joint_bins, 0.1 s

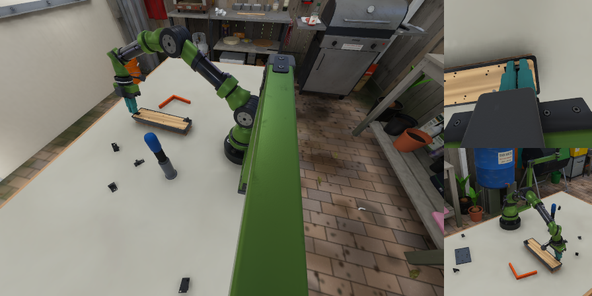R joints 14 51 5 61 -12 82 -122, 555 -55 87, 4 24 -97, 99 -10 2, 7. Camera -3 427 540, 14 -60 -78, -97 -23 0

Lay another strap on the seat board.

128 130 128 127 128 127 128 1
